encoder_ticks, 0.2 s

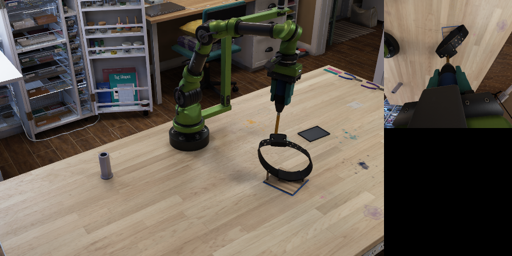R joints -4 19 14 66 -49 119 -135, 419 87 1103, 1 -8 -100, 94 35 -2, 38. Camera 1307 -844 1757, -72 47 -52, 56 83 -3
1999,2261,2208,2797,1485,3405,515,38

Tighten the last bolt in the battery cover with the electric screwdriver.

2051,2236,2207,2837,1557,3371,478,28
